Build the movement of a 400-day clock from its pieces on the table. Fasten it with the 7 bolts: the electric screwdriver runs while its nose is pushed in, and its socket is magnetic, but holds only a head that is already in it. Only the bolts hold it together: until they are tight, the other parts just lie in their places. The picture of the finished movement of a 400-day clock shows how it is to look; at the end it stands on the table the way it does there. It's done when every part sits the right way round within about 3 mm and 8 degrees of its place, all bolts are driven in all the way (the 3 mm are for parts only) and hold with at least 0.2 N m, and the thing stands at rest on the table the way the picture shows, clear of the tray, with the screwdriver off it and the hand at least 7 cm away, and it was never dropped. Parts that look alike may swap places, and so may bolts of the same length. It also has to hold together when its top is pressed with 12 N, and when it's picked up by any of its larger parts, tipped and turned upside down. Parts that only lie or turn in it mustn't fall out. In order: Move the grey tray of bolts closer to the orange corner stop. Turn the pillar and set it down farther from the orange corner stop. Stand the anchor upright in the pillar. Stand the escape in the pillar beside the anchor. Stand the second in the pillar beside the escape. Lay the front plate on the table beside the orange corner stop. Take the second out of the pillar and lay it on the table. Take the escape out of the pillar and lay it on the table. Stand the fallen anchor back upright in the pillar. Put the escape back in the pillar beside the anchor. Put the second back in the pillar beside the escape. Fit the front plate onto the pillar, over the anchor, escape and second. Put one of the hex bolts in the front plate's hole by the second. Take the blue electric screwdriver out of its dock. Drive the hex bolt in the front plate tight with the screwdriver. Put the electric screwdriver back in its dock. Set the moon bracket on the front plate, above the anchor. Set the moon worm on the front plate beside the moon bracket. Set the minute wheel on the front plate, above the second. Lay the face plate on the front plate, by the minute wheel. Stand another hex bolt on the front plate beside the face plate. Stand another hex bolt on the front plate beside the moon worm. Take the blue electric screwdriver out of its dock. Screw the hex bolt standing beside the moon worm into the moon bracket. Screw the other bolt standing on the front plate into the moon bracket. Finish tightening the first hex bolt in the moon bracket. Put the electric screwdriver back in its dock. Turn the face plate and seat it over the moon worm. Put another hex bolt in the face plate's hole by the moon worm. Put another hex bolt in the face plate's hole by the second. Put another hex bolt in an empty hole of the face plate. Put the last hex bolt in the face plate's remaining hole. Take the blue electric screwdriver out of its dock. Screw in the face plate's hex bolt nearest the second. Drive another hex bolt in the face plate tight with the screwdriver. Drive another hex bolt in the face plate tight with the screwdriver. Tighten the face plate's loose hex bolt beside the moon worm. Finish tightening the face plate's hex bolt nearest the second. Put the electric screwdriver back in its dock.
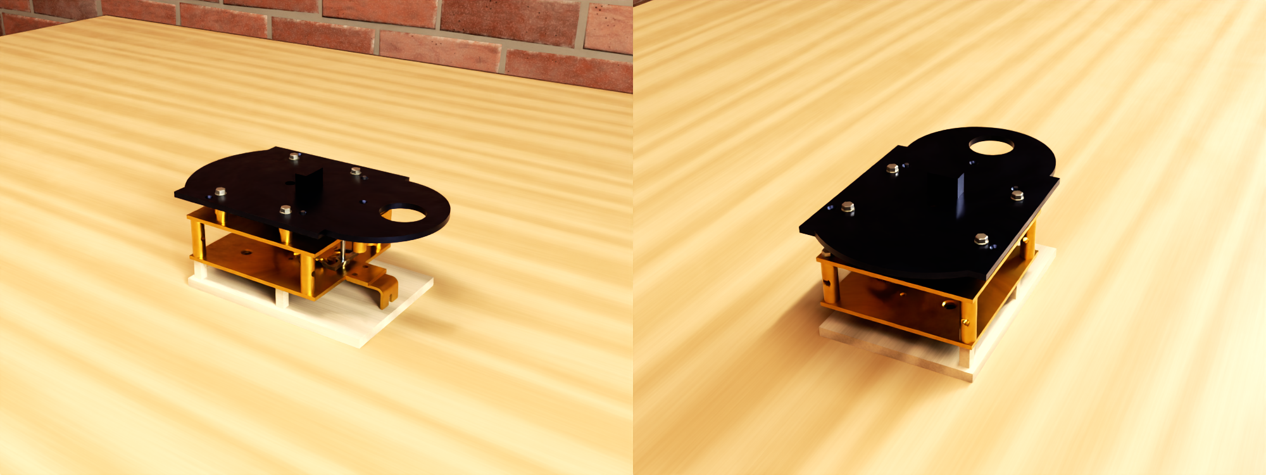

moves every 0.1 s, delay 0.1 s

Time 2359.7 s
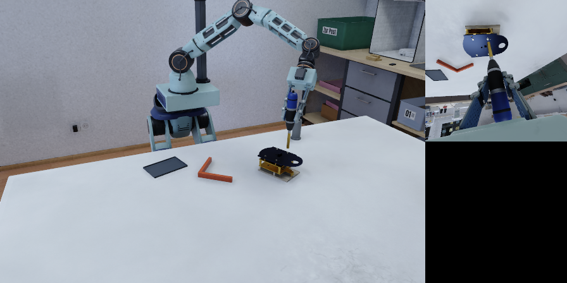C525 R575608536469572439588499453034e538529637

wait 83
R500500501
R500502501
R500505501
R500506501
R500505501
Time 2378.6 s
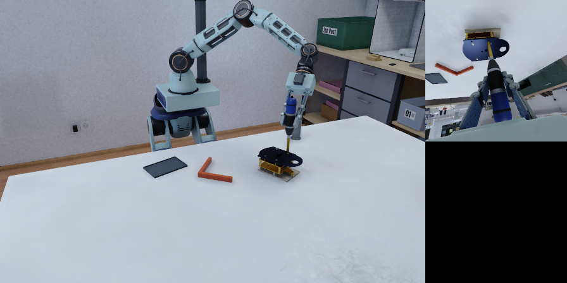C525 R575612536469572438588497453034e539530638

hold
R501499501
R500499500
hold
hold
hold
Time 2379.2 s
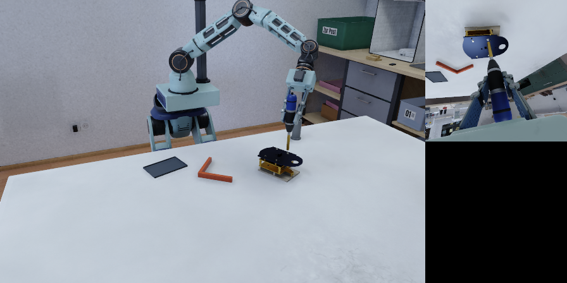C525 R575610536469572438588497453034e538529638

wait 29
R497498503
R494498506
R490498511
R487498514500500501500
R486497515499500502500
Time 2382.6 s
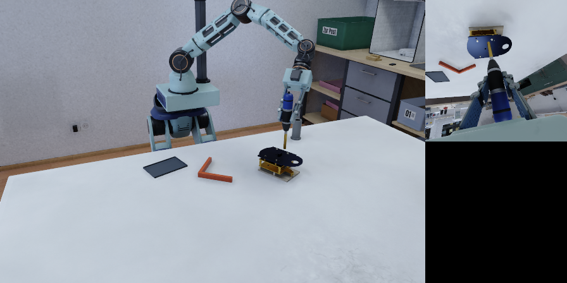C525 R571610539470572438588497453034e537527640

R486498514
R491499510500501501500
R494499506
hold
hold
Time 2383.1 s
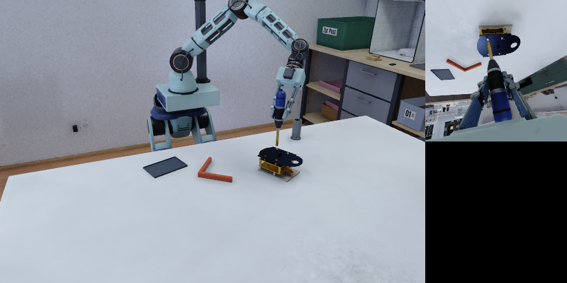C525 R566609545468571437588499453034e534523646

hold
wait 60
R500500501
hold
R500502501
R500503500
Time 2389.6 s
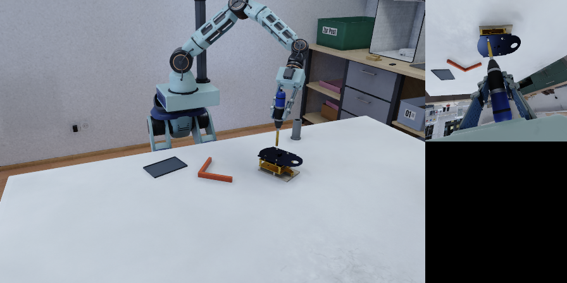C525 R566610545468571437588499453034e534523646

R501504500
R501503500
R500502500
hold
hold
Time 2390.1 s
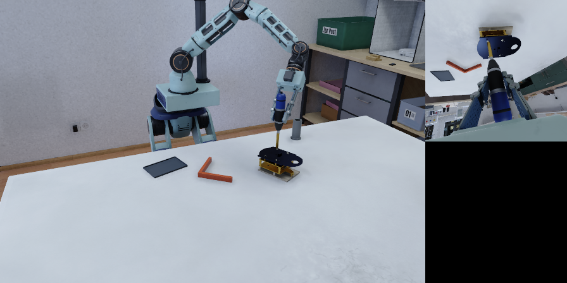C525 R567612545468571437588499453034e535524645

R500499501
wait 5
R500499501
R501499502499500501500
hold
hold
hold
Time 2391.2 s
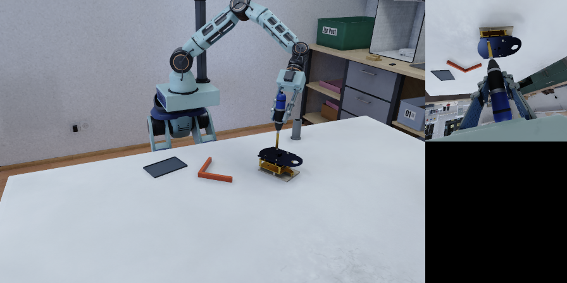C525 R567612545467570437588499453034e536524646

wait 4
R500500500
R499502500
R499502500
hold
hold
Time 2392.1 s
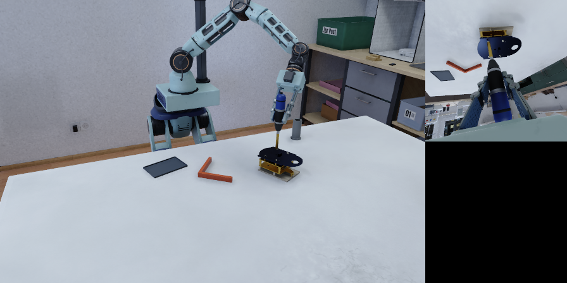C525 R567612545467570437588499453034e536525646

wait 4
R500501500
R500502500
hold
R500503500
hold
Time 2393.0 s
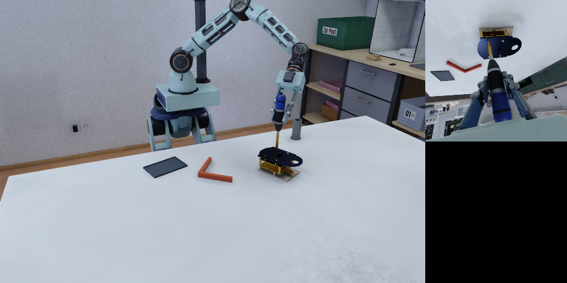C525 R567612545467570437588499453034e536525646

R499503500
hold
R500503499
hold
R498503498
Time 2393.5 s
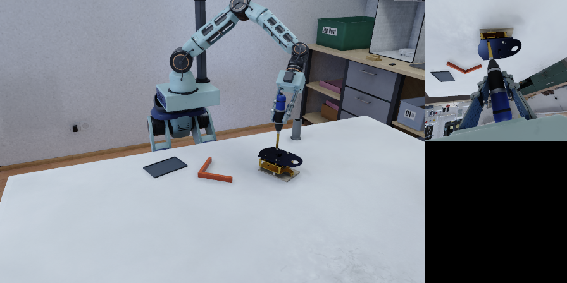C525 R567613545468571437588498453034e536524646

hold
R499502500
hold
hold
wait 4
R499504500
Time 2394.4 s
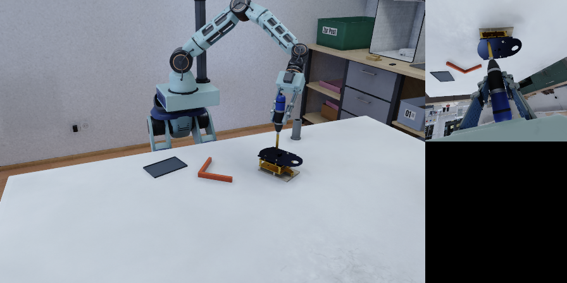C525 R567613545467570437588498453034e536525646

R499505500
hold
R500505499
hold
R499505500
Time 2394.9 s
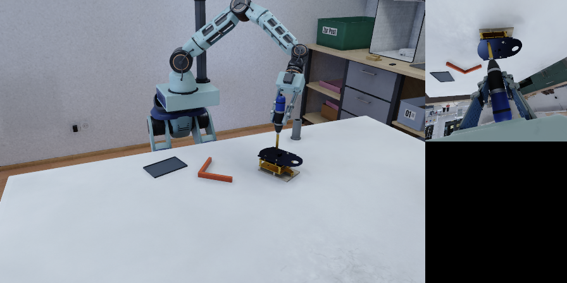C525 R567614545467570437588498453034e536525646

R499505500
hold
R500506499
hold
R499506500
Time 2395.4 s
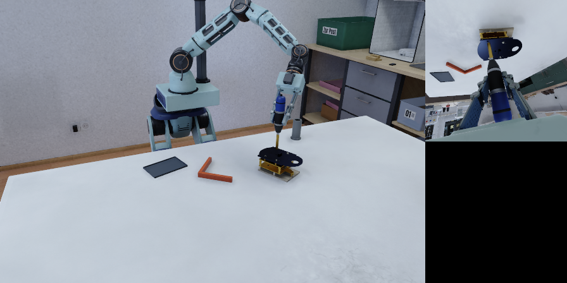C525 R567614545467570437588498453034e537526646

hold
hold
R500506499
hold
R499506500
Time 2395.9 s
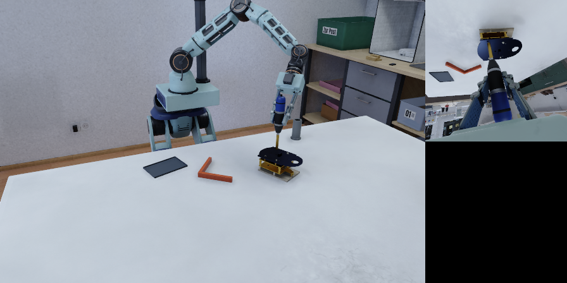C525 R567614545468570436589498454034e536525646

hold
hold
hold
hold
hold
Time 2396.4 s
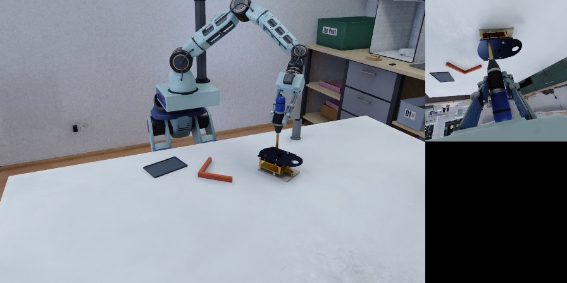C525 R567614545468570437588498453034e537526646

hold
Re505505503
hold
R500502500
R500497500
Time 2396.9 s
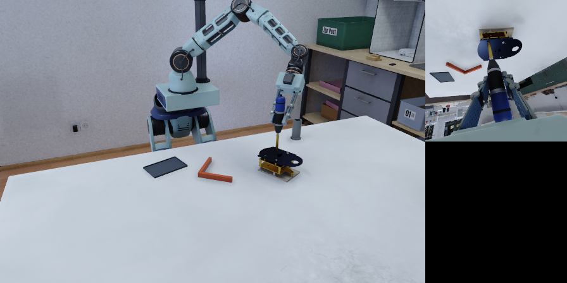C525 R567614545468570437588498453034e537526647

R499495500
R499495500
R500491500
R500488500
R500490500
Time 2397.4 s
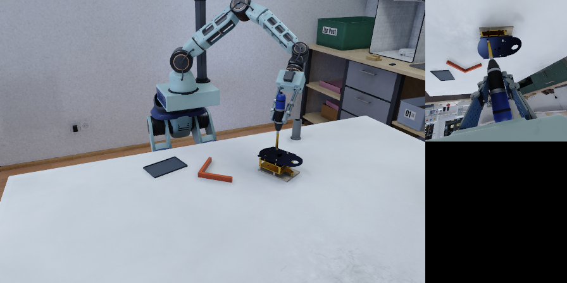C525 R567611545467570437588499453034e536525647

R500494500
hold
hold
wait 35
R500498501
R500496505
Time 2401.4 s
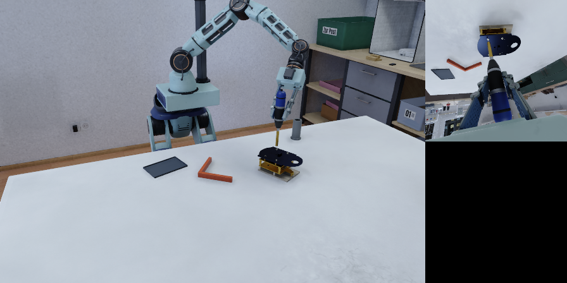C525 R566609545467570437588499453034e535524647

R499494511500499500500
R499491522500498500500
R499488532500497500500
R500485542500496500500
R501484548501496500500
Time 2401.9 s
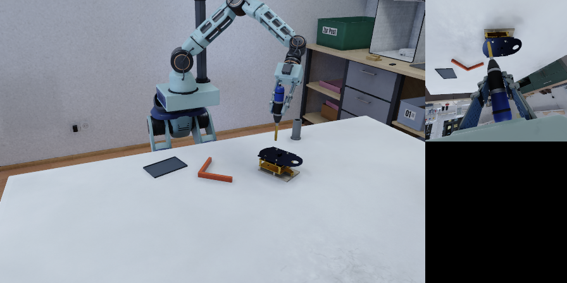C525 R566606554469570436590499456034e531519653

R505486551501496501500
R509488550501496501500
R516489548500495501500
R521489546500495501500
R527491542500495500500
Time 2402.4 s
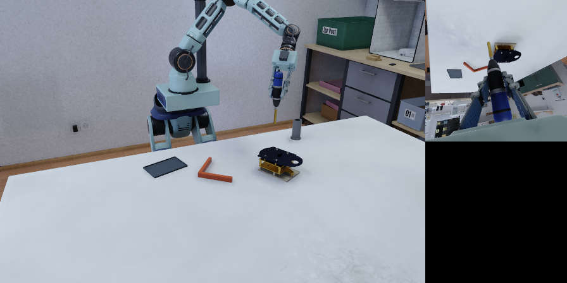C525 R570599581476571434593499464034e520511667

R533493539501494500500
R538496535500494501500
R541499530500495501500
R539503524500496500500
R533506518500496500500
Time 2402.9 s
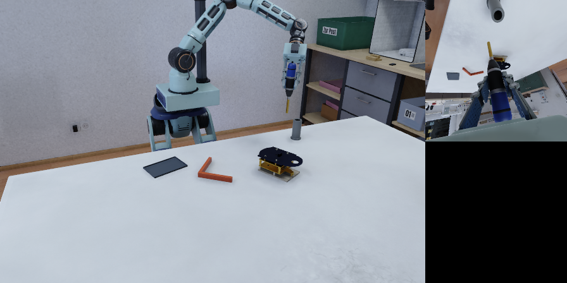C525 R588596601481571432597500474034e523515673

R524511513500496500500
R515513507
R507511503500499499500
R502507501
R499503500
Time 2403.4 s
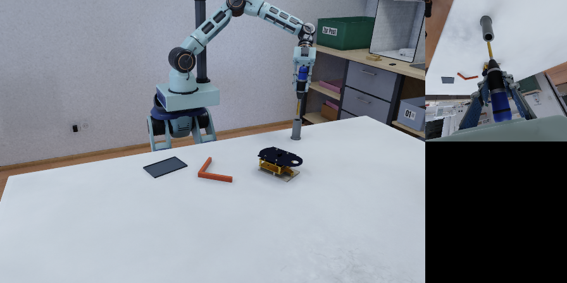C525 R600602608485570431598500479034e531523675

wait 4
R500499501
hold
hold
R500499500
hold
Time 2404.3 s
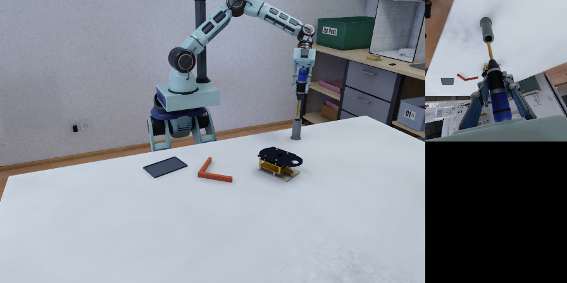C525 R600603608485571431598500479034e531523675

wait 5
R500501500
R500505500
R500511500
R500517500
R500523500
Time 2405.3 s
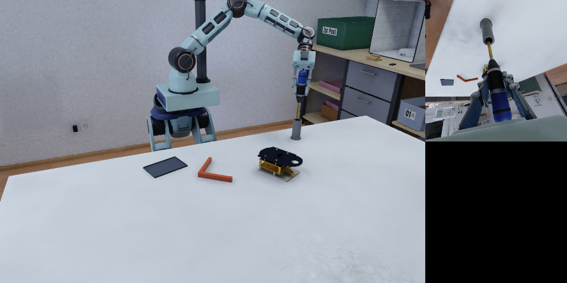C525 R600607608485571431598500479034e531524676

R500527501
R500528501
R500526501
R500523501
R500517500
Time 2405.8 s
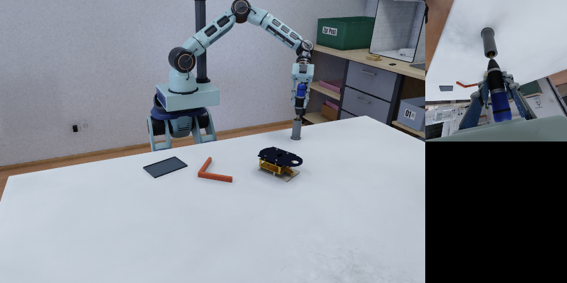C525 R600620608485571431598500479034e536531677

R500511500
R499506500
hold
hold
hold
hold
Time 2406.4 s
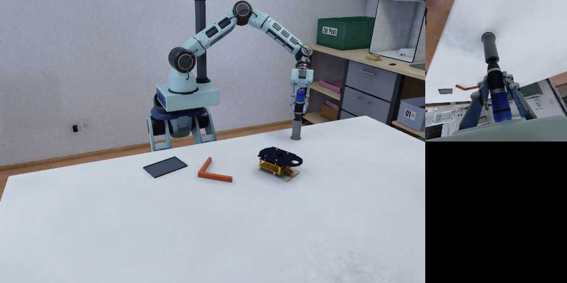C525 R600626608485571431598500479034e538533678

hold
R500500501
R500502500
R500503500
R500503500
R500503501
R500504501
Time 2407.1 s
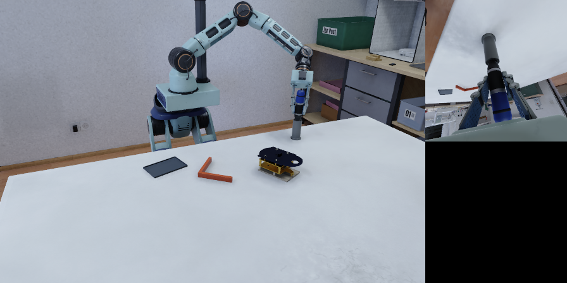C525 R600628608485571431598500479034e538534678

R500504500
R500503500
R500499500
hold
hold
hold
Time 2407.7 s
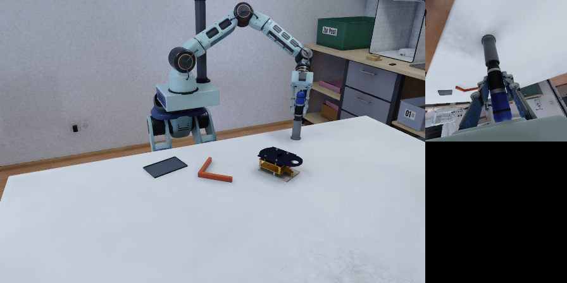C525 R600629608485571431598500479034e539535678

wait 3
R500500500500500500514
R499500500500500500504
hold
hold
R500500501500500500527
hold
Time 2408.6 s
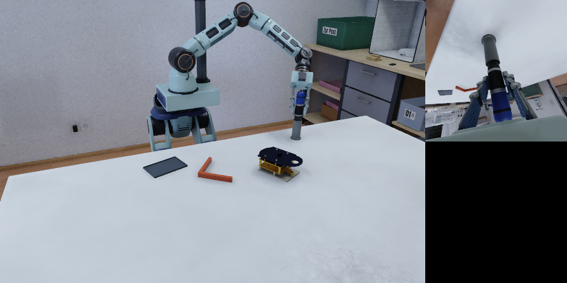C525 R600629608485571431598500479038e539535678

R500500500
hold
hold
hold
R501499501
